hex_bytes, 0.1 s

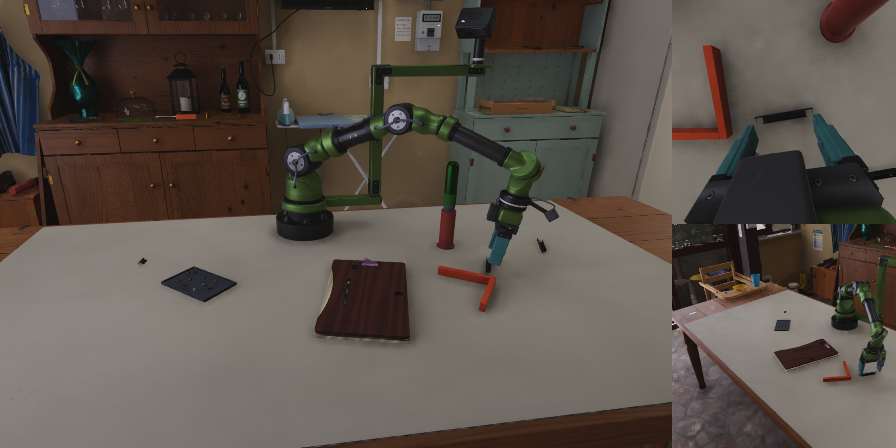R 389 466 1008, -17 98 5, 31 1 95, 80. Camera 507, 0 36 93, 100 0 0

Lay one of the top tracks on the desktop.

7FE80080D800800800271
